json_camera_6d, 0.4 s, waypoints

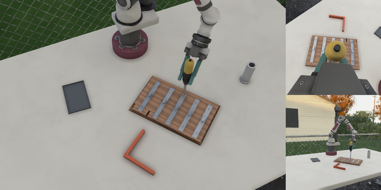R 161 -59 1143, -31 89 34, -87 -41 28, 32. Camera 1071, 0 -56 -83
{"arm": {"position": [0.161, -0.059, 1.143], "rotation": [-0.391, 0.209, -0.896, -0.867, -0.410, 0.282], "gripper": 0.032}}

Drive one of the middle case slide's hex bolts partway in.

{"arm": {"position": [0.161, -0.055, 1.149], "rotation": [-0.385, 0.213, -0.898, -0.870, -0.407, 0.277], "gripper": 0.000}}
